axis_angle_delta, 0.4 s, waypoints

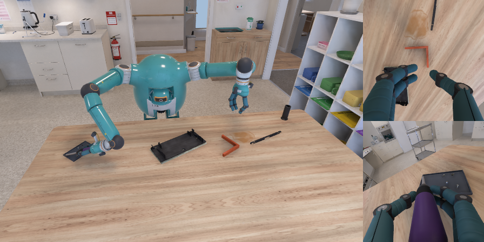R 510 -444 819, -32 -85 -43, -86 45 -25, 24, tips 0 -20 144, 12 21 146, -12 21 146. L 522 379 1022, 0 0 -100, 91 41 0, 24, tips 0 21 145, 12 -20 147, -12 -20 147. Base. Camera 1442 -44 1586, -83 12 -55, 14 99 0

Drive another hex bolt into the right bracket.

right position: -0.2 -0.3 -0.1; gripper: 1.0; thumb: 0.0 2.7 -1.2; index: 0.0 -2.3 -1.0; middle: 0.0 -2.5 -1.1
left position: 0.0 0.0 0.0; gripper: 2.4; thumb: 0.0 0.1 0.0; index: 0.0 0.0 0.0; middle: 0.0 -0.1 0.0
base: 0.0 0.0 0.0
